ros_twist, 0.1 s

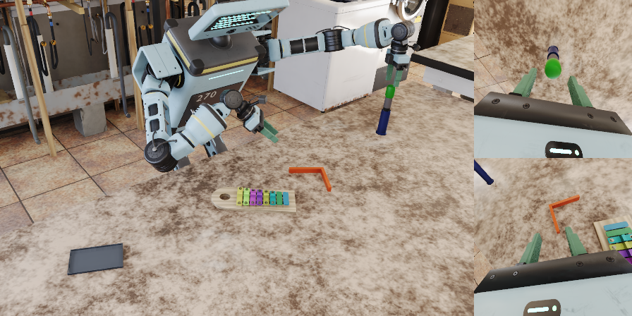R 484 -11 154, 50 58 -64, 75 -66 0, 48. L 541 591 247, 0 1 -100, 87 -50 0, 62. Base. Camera 1486 -996 915, -66 54 -53, 62 79 3

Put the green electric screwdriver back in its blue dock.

finished: true
